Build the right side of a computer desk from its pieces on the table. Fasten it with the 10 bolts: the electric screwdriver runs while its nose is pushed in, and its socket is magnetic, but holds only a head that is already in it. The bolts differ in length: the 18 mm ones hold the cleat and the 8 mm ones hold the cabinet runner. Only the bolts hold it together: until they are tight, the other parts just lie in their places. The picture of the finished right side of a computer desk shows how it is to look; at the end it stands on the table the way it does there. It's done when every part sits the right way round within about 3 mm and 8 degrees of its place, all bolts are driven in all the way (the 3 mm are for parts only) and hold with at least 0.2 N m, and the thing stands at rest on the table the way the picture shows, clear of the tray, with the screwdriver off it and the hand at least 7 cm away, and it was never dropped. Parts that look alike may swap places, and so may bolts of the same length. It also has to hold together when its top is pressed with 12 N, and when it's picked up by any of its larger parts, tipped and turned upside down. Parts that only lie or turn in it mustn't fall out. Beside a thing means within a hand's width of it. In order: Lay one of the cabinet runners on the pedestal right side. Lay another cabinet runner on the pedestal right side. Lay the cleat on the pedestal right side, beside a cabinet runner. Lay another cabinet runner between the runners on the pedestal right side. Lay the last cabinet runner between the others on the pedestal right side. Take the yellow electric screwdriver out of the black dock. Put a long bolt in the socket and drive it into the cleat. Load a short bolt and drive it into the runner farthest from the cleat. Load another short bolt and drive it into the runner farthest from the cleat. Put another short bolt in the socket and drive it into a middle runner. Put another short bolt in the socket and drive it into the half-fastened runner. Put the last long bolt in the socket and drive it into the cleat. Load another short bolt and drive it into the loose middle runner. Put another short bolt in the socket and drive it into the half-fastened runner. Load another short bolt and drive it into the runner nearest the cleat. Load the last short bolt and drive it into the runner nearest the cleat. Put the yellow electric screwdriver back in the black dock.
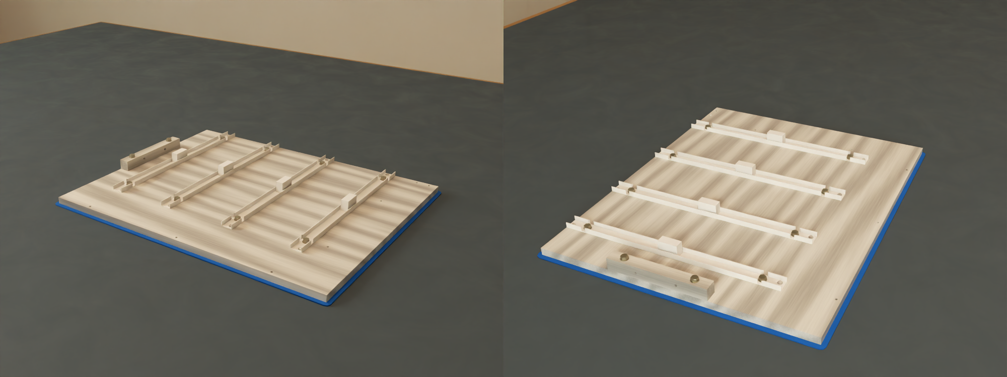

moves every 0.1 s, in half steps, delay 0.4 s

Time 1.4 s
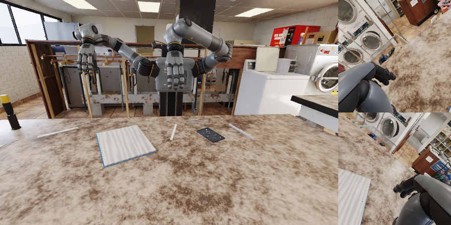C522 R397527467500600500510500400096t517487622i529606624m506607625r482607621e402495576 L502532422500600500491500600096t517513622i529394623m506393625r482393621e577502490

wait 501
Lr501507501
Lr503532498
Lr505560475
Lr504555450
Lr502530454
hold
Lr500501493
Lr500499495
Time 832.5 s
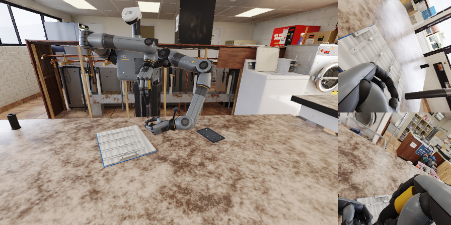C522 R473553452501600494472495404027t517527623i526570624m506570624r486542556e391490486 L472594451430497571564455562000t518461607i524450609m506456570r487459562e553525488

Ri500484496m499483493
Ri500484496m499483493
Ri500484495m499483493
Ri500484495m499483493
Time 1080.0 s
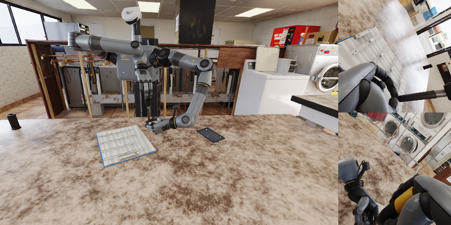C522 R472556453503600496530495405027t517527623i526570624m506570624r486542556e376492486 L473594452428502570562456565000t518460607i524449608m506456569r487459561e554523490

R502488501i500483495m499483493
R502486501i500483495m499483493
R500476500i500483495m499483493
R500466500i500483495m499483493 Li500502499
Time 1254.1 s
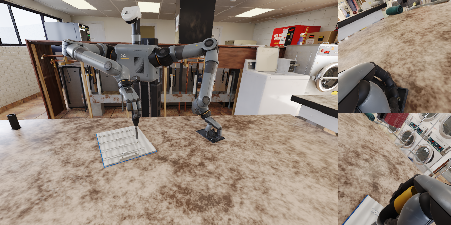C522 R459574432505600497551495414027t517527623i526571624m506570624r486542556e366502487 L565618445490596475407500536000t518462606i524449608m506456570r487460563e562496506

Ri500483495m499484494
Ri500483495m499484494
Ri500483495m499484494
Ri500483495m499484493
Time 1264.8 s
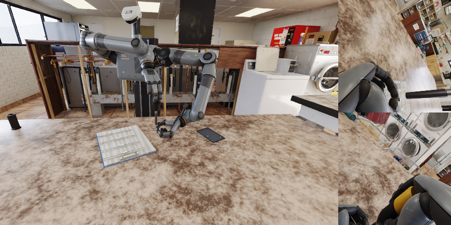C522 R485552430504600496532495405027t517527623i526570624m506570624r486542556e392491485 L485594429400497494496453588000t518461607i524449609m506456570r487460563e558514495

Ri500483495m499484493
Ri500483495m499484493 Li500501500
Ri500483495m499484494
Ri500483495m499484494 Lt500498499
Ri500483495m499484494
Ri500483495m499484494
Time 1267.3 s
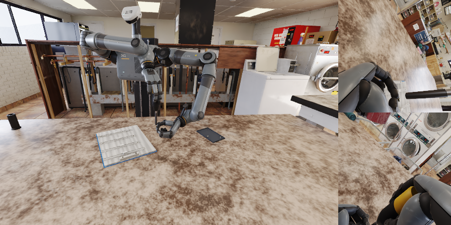C522 R485552430504600496532495405027t517527623i526570624m506570624r486542556e392491485 L485594429400497494496453588000t517461607i524450609m506456570r487460563e558514495

Ri500483495m499484494
Ri500483495m499484494
Ri500483495m499484494
Ri500483495m499484493
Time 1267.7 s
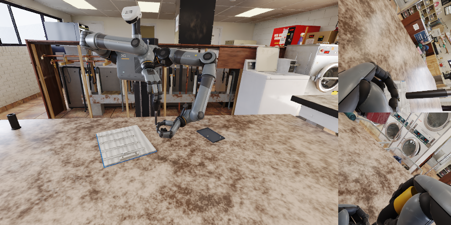C522 R485552430504600496532495405027t517527623i526570624m506570624r486542556e392491485 L485594429400497494496453588000t517461607i524450609m506456570r487460563e558514495

Ri500483495m499484493
Ri500483495m499484494
R499498502i500483495m499484494
R501504507i500483495m499484494
R501510512i500483495m499484494
R502508510i500483495m499484494
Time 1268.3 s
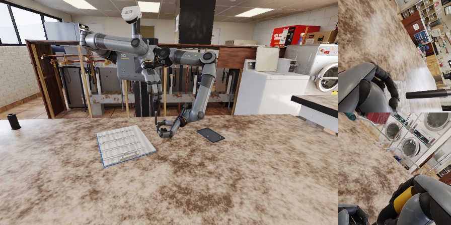C522 R485552430504600496532495405027t517527623i526570624m506570624r486542556e392491485 L485593429400497494496453588000t517461607i524450609m506456570r487460563e558514495

R500504504i500483495m499484493 L500498500
R499502502i500483495m499484493
R499502502i500483495m499484494
R500500500i500483495m499484494
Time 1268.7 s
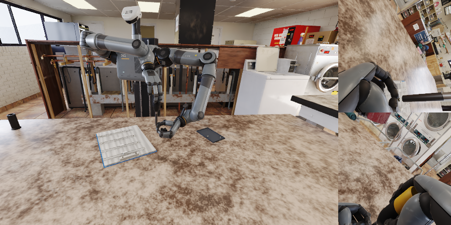C522 R485554431503600496532495405027t517527623i526570624m506570624r486542556e392491485 L485593429400497494496453588000t517461607i524450609m506456570r487460563e558514495

R501498498500498500500i500483495m499484494 Li500502499
R499498502500492500500i500483495m499484494
R499500506500488500500i500483495m499484494
R494500504500486500500i500483495m499484494
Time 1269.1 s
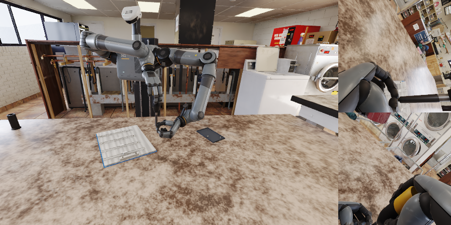C522 R485555431504600496532495405027t517527623i526570624m506570624r486542556e392492485 L485593429400497494496453588000t517461607i524449609m506456570r487460563e558514495

R493498501500488500500i500483496m499484494 Li500501499
R496498498500492500500i500483496m499484494
R503498499i500483495m499484493
R504498502i500483495m499484494
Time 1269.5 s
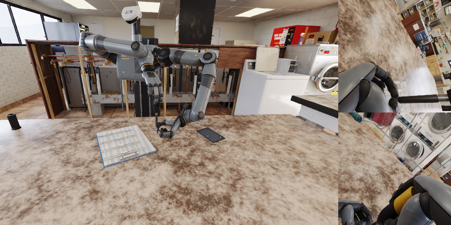C522 R485555432504600497540495408027t517527623i526570624m506570624r486542556e390493485 L485593429400497494496453588000t517461607i524450609m506456570r487460563e558514495

R500498504500502500500i500483495m499484494
R496498503500508500500i500483495m499484494
R495498497500512500500i500483495m499484494
R501498498500512500500i500483495m499484494
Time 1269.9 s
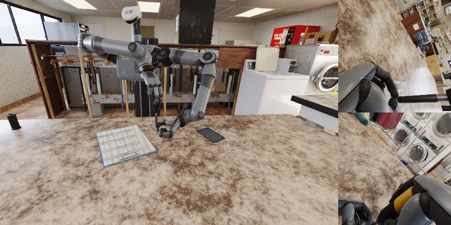C522 R485556431504600497543495410027t517527623i526570625m506570624r486542556e389494485 L485593429400497494496453588000t517461607i524449609m506456570r487460563e558514495

R506498501500514500500i500483495m499484493
R505498504500516500500i500483495m499484493
R497498505500516500500i500483495m499484494
R495498502500514500500i500483495m499484494
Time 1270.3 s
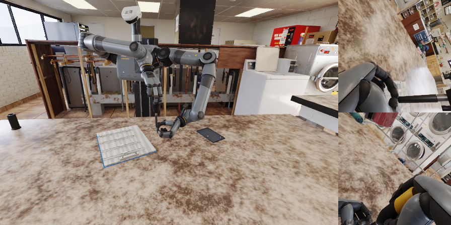C522 R485556431504600496536495407027t517527623i526570625m506570624r486542556e391493485 L485593429400497494496453588000t517461607i524449609m506456570r487460563e558514495

R497498496500512500500i500483495m499484494
R503500499500508500500i500483495m499484494
R505500504500504500500i500483496m499484494 Li500502499
R499498506i500483496m499484494
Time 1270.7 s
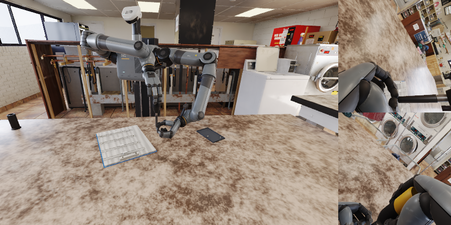C522 R485556431504600496525495403027t517527623i526570624m506570624r486542556e394491485 L485593429400497494496453588000t517461607i524449609m506456570r487460563e558514495

R496498505499498502500i500483495m499484494
R496498500500492500500i500483495m499484494
R499498497500488500500i500483495m499484494
R501498498500486500500i500483495m499484494
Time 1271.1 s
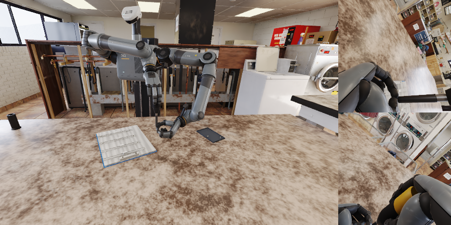C522 R485556432504600496521495402027t517527623i526571625m506570624r486542556e395491485 L485594429400497494496453588000t517461607i524449609m506456570r487460563e558514495

R501498503500486500500i500483495m499484494
Ri500483495m499484494
Ri500483495m499484494
R499496502i500483495m499484494
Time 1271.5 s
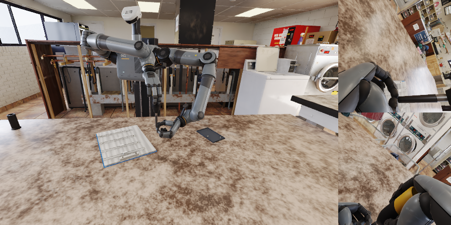C522 R485556431504600496529495404027t517527623i526570625m506570624r486542556e393491485 L485593429400497494496453588000t517461607i524449609m506456570r487460563e558514495

R499492502i500483495m499484494
R502488501i500483495m499484494
R500486500i500483495m499484494
R498482499i500483495m499484494
R497484496i500483495m499484494 Lt500499500
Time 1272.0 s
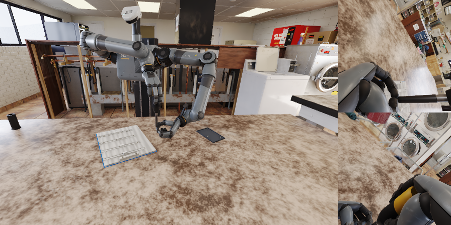C522 R485556432504600496532495405027t517527623i526570625m506570624r486542556e392492485 L485593429400497494496453588000t517461607i524449609m506456570r487460563e558514495

R498488495i500483495m499484494 L499500502r500499499
Ri500483495m499484494
R498496499500498500500i500483495m499484494
R500498500i500483495m499484494
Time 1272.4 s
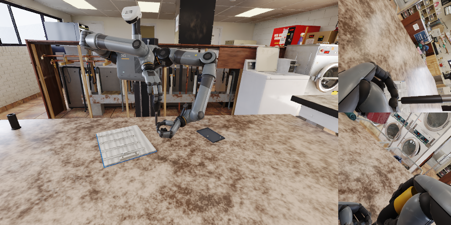C522 R485553431504600496532495405027t517527623i526570625m506570624r486542556e392491485 L485593429400497494496453588000t518461607i524450608m506456570r487460563e558514495

Ri500483495m499484494 Lt500499500
Ri500483495m499484494
Ri500483495m499484494
Ri500483495m499484494
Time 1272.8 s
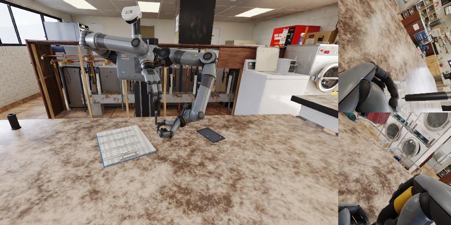C522 R485552430504600496532495406027t517527623i526570625m506570624r486542556e392491485 L485593429400497494496453588000t518460607i524451608m506456570r487459562e558514495

Ri500483495m499484494
Ri500483495m499484494
Ri500483495m499484494
Ri500483495m499484494
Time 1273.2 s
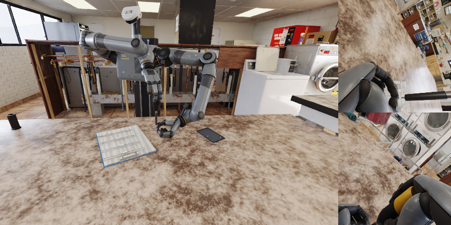C522 R485552430504600496532495406027t517527623i526570625m506570624r486542556e392491485 L485593429400497494496453588000t518460607i524451608m506456570r487459562e558514495

Ri500483495m499484494
Ri500483495m499484494
Ri500483495m499484494
Ri500483495m499484494
Ri500483495m499484494
Ri500483495m499484494
Ri500483495m499484494
Ri500483495m499484494
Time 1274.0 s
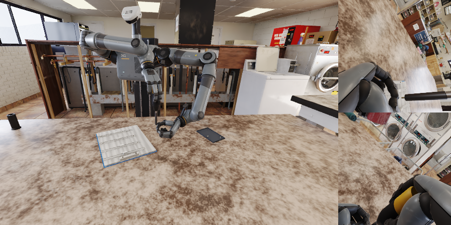C522 R485552430504600496532495406027t517527623i526570625m506570624r486542556e392491485 L485593429400497494496453588000t518460607i524451608m506456570r487459562e558514495

Ri500483495m499484494
Ri500483495m499484494
Ri500483495m499484494
Ri500483495m499484494
Ri500483495m499484494
Ri500483495m499484494
Ri500483495m499484494
Ri500483495m499484494
Ri500483495m499484494
Ri500483495m499484494
Ri500483495m499484494
Ri500483495m499484494
Ri500483495m499484494
Ri500483495m499484494
Ri500483495m499484494
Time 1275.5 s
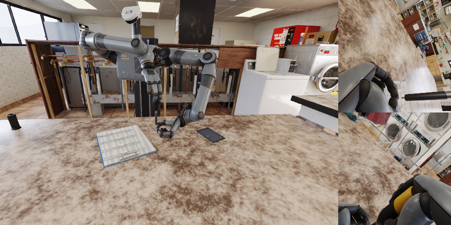C522 R485552430504600496532495406027t517527623i526570625m506570624r486542556e392491485 L485593429400497494496453588000t518460607i524451608m506456570r487459562e558514495

Ri500483495m499484494
Ri500483495m499484494
Ri500483495m499484494
Ri500483495m499484494
Ri500483495m499484494
Ri500483495m499484494
Ri500483495m499484494
Ri500483495m499484494
Ri500483495m499484494
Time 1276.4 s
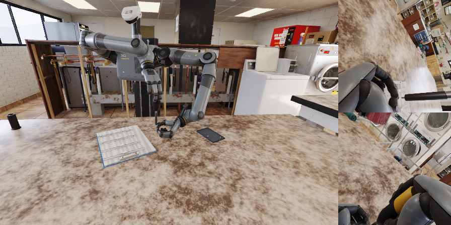C522 R485552430504600496532495406027t517527623i526570625m506570624r486542556e392491485 L485593429400497494496453588000t518460607i524451608m506456570r487459562e558514495

Ri500483495m499484494
Ri500483495m499484494
Ri500483495m499484494
Ri500483495m499484494
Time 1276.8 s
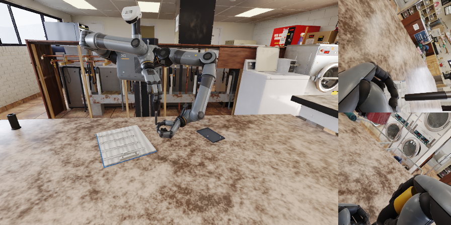C522 R485552430504600496532495406027t517527623i526570625m506570624r486542556e392491485 L485593429400497494496453588000t518460607i524451608m506456570r487459562e558514495

Ri500483495m499484494
Ri500483495m499484494
Ri500483495m499484494
Ri500483495m499484494
Ri500483495m499484494
Ri500483495m499484494
Ri500483495m499484494
Ri500483495m499484494
Ri500483495m499484494
Ri500483495m499484494
Ri500483495m499484494
Ri500483495m499484494
Ri500483495m499484494
Ri500483495m499484494
Ri500483495m499484494
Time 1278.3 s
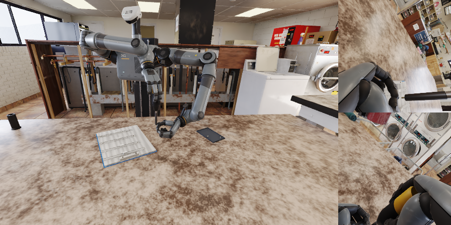C522 R485552430504600496532495406027t517527623i526570625m506570624r486542556e392491485 L485593429400497494496453588000t518460607i524451608m506456570r487459562e558514495

Ri500483495m499484494
Ri500483495m499484494
Ri500483495m499484494
Ri500483495m499484494
Ri500483495m499484494
Ri500483495m499484494
Ri500483495m499484494
Ri500483495m499484494
Rt505533487i500483495m499484494
Ri500483495m499484494
Ri500483495m499484494
Ri500483495m499484494
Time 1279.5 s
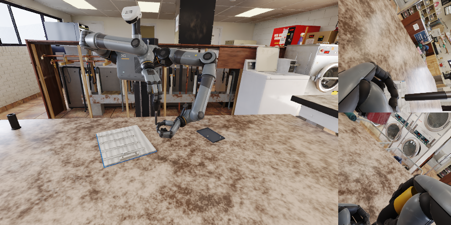C522 R485552430504600496532495406027t517527623i526570625m506570624r486542556e392491485 L485593429400497494496453588000t518460607i524451608m506456570r487459562e558514495

Ri500483495m499484494
Ri500483495m499484494
Ri500483495m499484494
Ri500483495m499484494
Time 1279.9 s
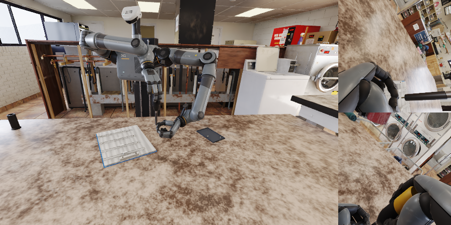C522 R485552430504600496532495406027t518527623i526570625m506569624r486542556e392491485 L485593429400497494496453588000t518460607i524451608m506456570r487459562e558514495

Ri500483495m499484494
Ri500483495m499484494
Ri500483495m499484494
Rt504533487i500483495m499484494
Ri500483495m499484494
Ri500483495m499484494
Ri500483495m499484494
Ri500483495m499484494
Rt503533487i500483495m499484494
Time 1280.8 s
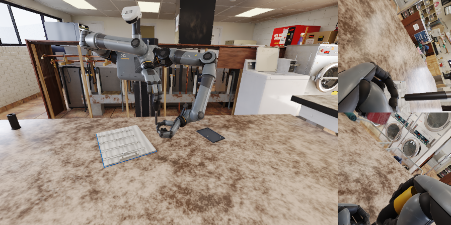C522 R485552430504600496532495406027t518527623i526570625m506569624r486542556e392491485 L485593429400497494496453588000t518460607i524451608m506456570r487459562e558514495

Ri500483495m499484494
Ri500483495m499484494
Ri500483495m499484493
Ri500483495m499484493
Ri500483495m499484493
Ri500483495m499484494
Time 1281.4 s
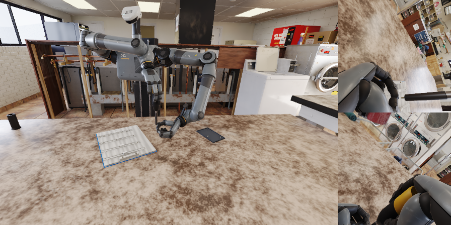C522 R485552430504600496532495406027t517527623i526570625m506570624r486542556e392491485 L485593429400497494496453588000t518460607i524451608m506456570r487459562e558514495

Ri500483495m499484494
Ri500483495m499484494
Ri500483495m499484493
Ri500483495m499484493
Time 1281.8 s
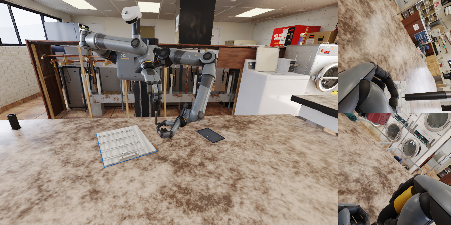C522 R485552430504600496532495406027t517527623i526570625m506570624r486542556e392491485 L485593429400497494496453588000t518460607i524451608m506456570r487459562e558514495

Ri500483495m499484493
Ri500483495m499484494
Ri500483495m499484494
Ri500483495m499484494
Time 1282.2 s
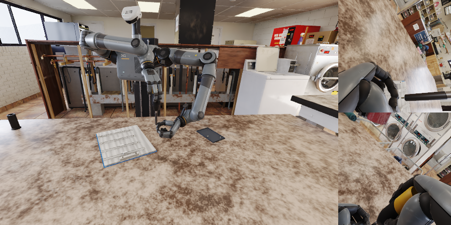C522 R485552430504600496532495406027t517527623i526570625m506570624r486542556e392491485 L485593429400497494496453588000t518460607i524451608m506456570r487459562e558514495

R499496502i500483495m499484493 L502500501
R497492501i500483495m499484493 L514504503t500501500i500499500m500500501r500501501
R497488501i500483495m499484493 L529506505501498498500t500504500i501494500m500500503r500501503
R496484500i500483495m499484494 L547506509502482492500t500506500i501491500m500500505r500501504
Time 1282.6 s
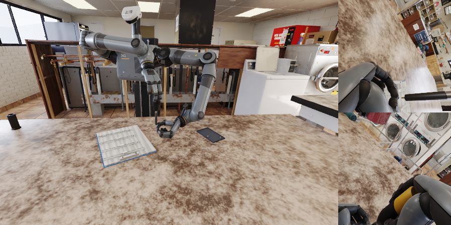C522 R485552430504600496532495406027t517527623i526570625m506570624r486542556e392491485 L485593429400497494496453588000t518460607i524451608m506456570r487459562e558514495

R493484501i500483495m499484494 L558504513503464488500i501492501r500500504
R485488499i500483495m499484494 L554502517505452485500r500500502
R476496495i500483495m499484493 L544500519507446481500
R467502491i500483495m499484493 L540500519510442480500
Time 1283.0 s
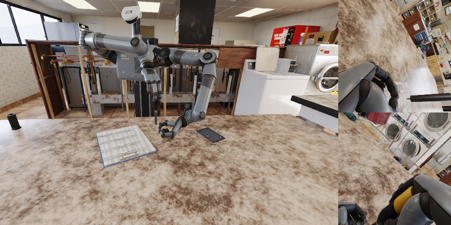C522 R485551430504600496532495406027t517527623i526570625m506570624r486542556e391490485 L488594430400498494495453588000t517461607i524449608m506456571r487459563e559513496

R462506491i500483495m499484493 L539500517512442484500
R459510489t505533487i500483495m499484494 L538502514514442485500
R459512489i500483495m499484494 L538506514516442486500
R459510489i500483495m499484494 L537506516517440488500e499504493
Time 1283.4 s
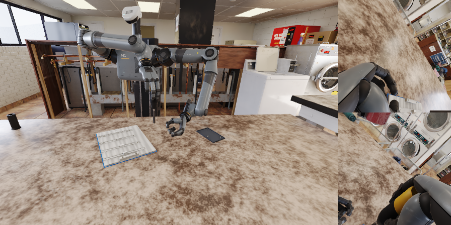C522 R481550429504600496533495406027t517527623i526570625m506570624r486542556e387490485 L501595432411512457456452576001t517466607i525441609m506456575r487460567e563506506

R459508489i500483495m499484494 L535504515519440489500
R459508489i500483495m499484494 L535504510520440490500
R458510491502500501500i500483495m499484494 L535504510521440494500
R461510490i500483495m499484494 L534500508520440496500
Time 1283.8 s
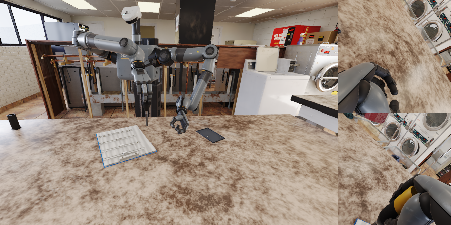C522 R472553427504600496532495406027t517527623i526570625m506569624r486542556e380491486 L511597435439529426424452544001t517466607i525441609m506456575r487460567e563504507

R460512487i500483495m499484494 L534498508521442497500
R461512488i500483495m499484494 L535498506521442499500
R463508489i500483495m499484493 L534500503521440503500
R462508491i500483495m499484493 L533500501520440505500
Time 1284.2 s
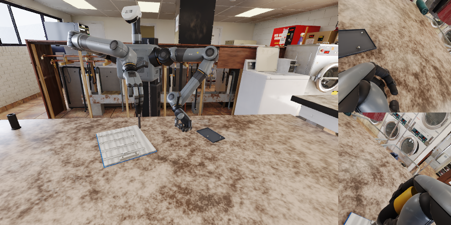C522 R463555424504600497533496406027t517527623i526570625m506569624r486542556e373492486 L521598437478544413412453498001t517466607i525441609m506456575r487460567e563507504

R462510491t504533487i500483495m499484494 L535500501519440507500
R461510490i500483495m499484494 L538500503518440509500
R459510489i500483495m499484494 L538502503516440512500
R458510491i500483495m499484494 L538502503515440514500
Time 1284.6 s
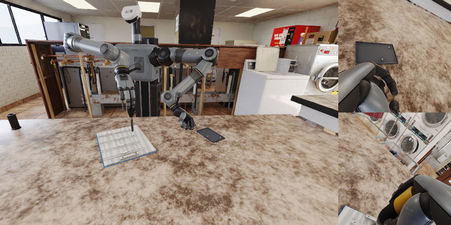C522 R454558421504600497533496406027t517527623i526570625m506569624r486542556e367494488 L530599439514559420423456454001t517466607i525441609m506456575r487460567e561509500

R460512492i500483495m499484494 L539500501514440516500
R461512490i500483495m499484494 L541500502514442518500
R459510489i500483495m499484494 L543502503511442519500
R459508489i500483495m499484494 L543502503510442520500
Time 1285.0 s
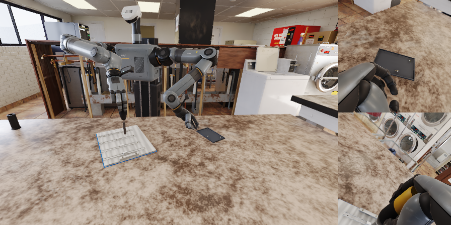C522 R445561419504600497533496406027t517527623i526570625m506569624r486542556e361496490 L539600441540571442455460420001t517466607i525441609m506456575r487460567e559509497

R460508492t503533487i500483495m499484494 L545502504507442521500
R460508492i500483495m499484494 L547502505505442522500
R462510491i500483495m499484494 L547502508503444521500
R467514491i500483495m499484493 L549502508500444522500
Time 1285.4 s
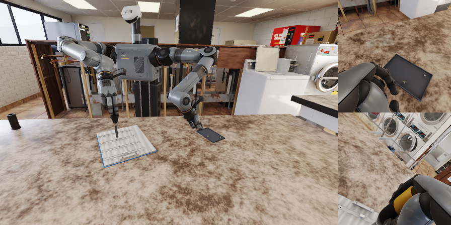C522 R436564416504600497533496406027t517527623i526570625m506569624r486542556e356498492 L549601443549582470500466406001t517466607i525441609m506456575r487460567e559507496

R471516490i500483495m499484493 L549504508496442522500
R477518493i500483495m499484493 L549504508494442522500
R484516497i500483495m499484493 L547502505492444521500
R492518498i500483495m499484494 L547504508490444520500
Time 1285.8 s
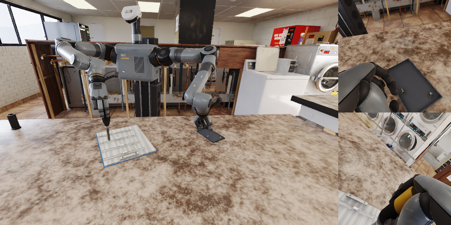C522 R428567414504600497533496406027t516527623i526570625m506570624r486542556e351500494 L559602445543590493545472415001t517466607i525441609m506456575r487460567e559506497

R496520500i500483495m499484494 L548508512489444519500
R499518502t505533487i500483495m499484494 L541520511489450514500
R502514501i500483495m499484493 L532532507488458512500e500512500
R500512500i500483495m499484493 L518536504492474507500
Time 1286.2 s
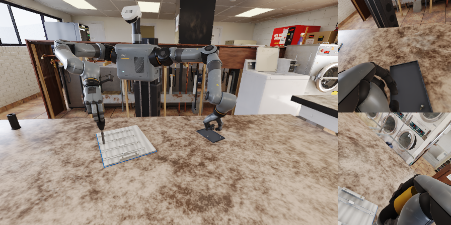C522 R423571412504600497533496406027t516527623i526570625m506570624r486542556e350503494 L569603446528596504581479445001t517466607i525441609m506456575r487460567e561505500

R498508499i500483495m499484493 L506530501
Ri500483495m499484494 L499520502
Ri500483495m499484494
Ri500483495m499484494
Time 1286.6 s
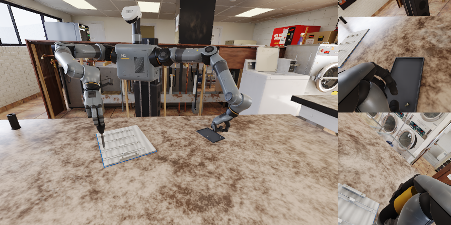C522 R423576412503600497533496406027t517527623i526570625m506570624r486542556e350506494 L577609448516599504597485478001t517466607i525441609m506456575r487460567e561508500

Ri500483495m499484494
Ri500483495m499484494
Ri500483495m499484494
Ri500483495m499484493
